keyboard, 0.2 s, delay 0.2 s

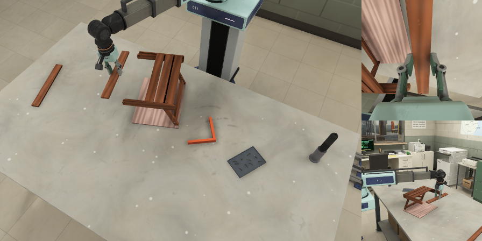R -301 976 921, 9 100 -1, -97 9 21, 36. Base. Camera 1177, 0 83 55, 100 0 0

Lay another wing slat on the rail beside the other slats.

> d40 r11 s4 k1 q1 l1 x11
